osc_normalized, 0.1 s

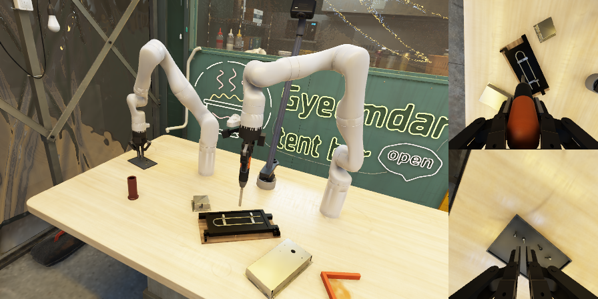R 152 -713 810, 0 0 -100, -50 86 0, 9. L 400 3 1068, 0 0 -100, -99 -17 0, 35. Camera 1173 251 1484, -83 -36 -42, -43 90 8

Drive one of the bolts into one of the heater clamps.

[0.003, 0.003, -0.019, 0.000, 0.000, 0.000, 0.78, 0.000, 0.000, 0.000, 0.000, 0.000, 0.000, 0.41]
